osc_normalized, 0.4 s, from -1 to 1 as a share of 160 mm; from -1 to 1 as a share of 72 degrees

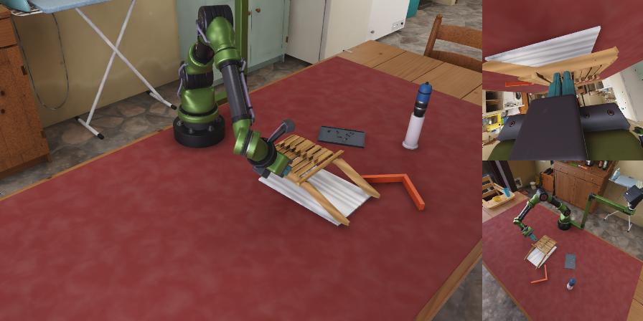R 406 -46 101, -8 70 -71, -100 -4 7, 6. Camera 985 -755 771, -59 56 -58, 69 73 1

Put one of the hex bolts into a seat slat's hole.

[0.010, 0.068, -0.017, 0.001, -0.016, -0.001, 1.00]
